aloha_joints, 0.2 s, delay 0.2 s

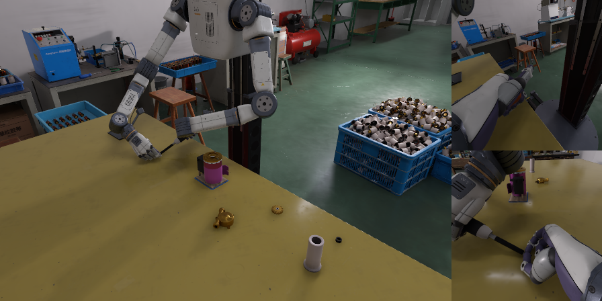R joints 39 9 -61 45 98 -68 -52, 441 14 3, -59 16 -79, 27 96 0, 0, tips 17 41 106, 19 54 107, 6 45 63, -10 43 56, -22 42 51. L joints 15 27 -50 88 86 -85 -64, 254 63 38, -53 -3 -85, 27 94 -20, 0, tips 66 -95 80, 22 -47 81, 5 -44 80, -12 -38 75, -29 -43 74. Torso joints 810. Base. Camera 1034 1086 712, -59 -63 -50, -73 69 -2
[0.268, 0.471, -0.878, 1.536, 1.501, -1.492, -1.123, 0.00, 0.066, -0.095, 0.080, 0.022, -0.047, 0.081, 0.005, -0.044, 0.080, -0.012, -0.038, 0.075, -0.029, -0.043, 0.074, 0.681, 0.165, -1.070, 0.779, 1.709, -1.191, -0.910, 0.00, 0.017, 0.041, 0.106, 0.019, 0.054, 0.107, 0.006, 0.045, 0.063, -0.010, 0.043, 0.056, -0.022, 0.042, 0.051, 0.810, 0.000, 0.000, 0.000]

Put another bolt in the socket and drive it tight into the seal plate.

[0.267, 0.479, -0.876, 1.546, 1.504, -1.496, -1.118, 0.00, 0.064, -0.095, 0.080, 0.022, -0.047, 0.077, 0.005, -0.045, 0.076, -0.012, -0.038, 0.071, -0.029, -0.043, 0.074, 0.677, 0.168, -1.073, 0.792, 1.707, -1.188, -0.903, 0.00, 0.019, 0.045, 0.105, 0.020, 0.049, 0.104, 0.006, 0.045, 0.063, -0.010, 0.044, 0.056, -0.021, 0.042, 0.051, 0.810, 0.000, 0.000, 0.000]
